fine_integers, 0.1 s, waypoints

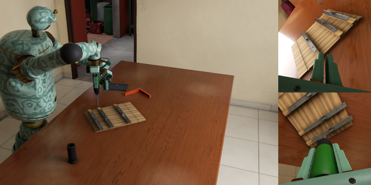R 412 -118 235, 1 1 -100, 0 -100 -1, 34. L 459 123 87, 8 -90 -43, -67 28 -69, 6. Base. Camera 504 -1623 937, 9 89 -45, 100 -10 1
41247,-11850,23482,-31341,-59,-188,3361,45949,12282,8717,9234,-22383,14509,561,0,0,0

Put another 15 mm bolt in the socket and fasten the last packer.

41912,-19481,20759,-31519,-63,-237,0,49338,16716,8129,3884,-27926,12806,780,0,5,3
